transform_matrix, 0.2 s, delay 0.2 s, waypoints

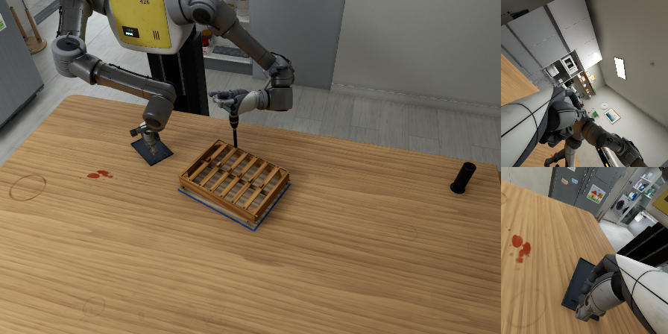R 496 161 813, 12 6 -99, -67 -73 -12, 0, tips 18 41 122, 19 60 124, 7 47 80, -11 43 71. L 421 379 1053, -5 -99 16, -99 3 -13, 0, tips 25 -82 120, 25 -85 101, 5 -35 63, -13 -33 58. Base. Camera 1395 764 1816, -66 -18 -73, -25 97 -1
right matrix: 0.732 -0.671 0.117 0.496 -0.680 -0.731 0.061 0.161 0.045 -0.124 -0.991 0.813; gripper: 0.000; thumb: 0.018 0.041 0.122; index: 0.019 0.060 0.124; middle: 0.007 0.047 0.080; ring: -0.011 0.043 0.071
left matrix: -0.122 -0.991 -0.051 0.421 0.167 0.030 -0.986 0.379 0.978 -0.129 0.161 1.053; gripper: 0.000; thumb: 0.025 -0.082 0.120; index: 0.025 -0.085 0.101; middle: 0.005 -0.035 0.063; ring: -0.013 -0.033 0.058
base: 0.000 0.000 0.000

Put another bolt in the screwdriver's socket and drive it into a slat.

right matrix: 0.728 -0.676 0.115 0.496 -0.685 -0.726 0.062 0.162 0.042 -0.124 -0.991 0.813; thumb: 0.018 0.041 0.123
left matrix: -0.123 -0.991 -0.051 0.421 0.174 0.029 -0.984 0.379 0.977 -0.130 0.168 1.047; thumb: 0.028 -0.095 0.110; index: 0.025 -0.078 0.100; middle: 0.006 -0.040 0.061; ring: -0.012 -0.035 0.055
